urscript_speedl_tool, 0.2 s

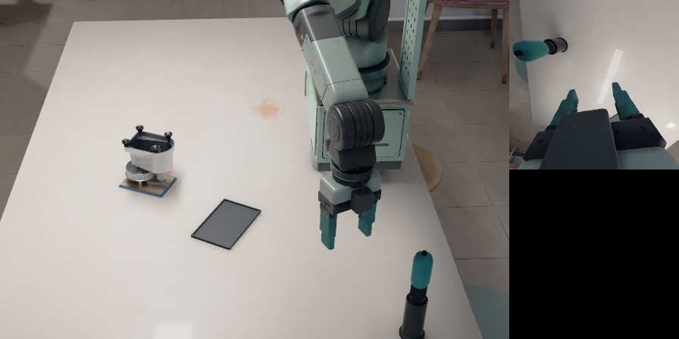R 154 873 1050, 0 100 0, -89 0 -46, 66. Camera 1091, 0 57 82, 100 1 0

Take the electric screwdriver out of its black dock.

speedl(in_tool([0.157, -0.171, -0.012, 0.00, 0.00, -0.14]), a=5)
rq_move(77)
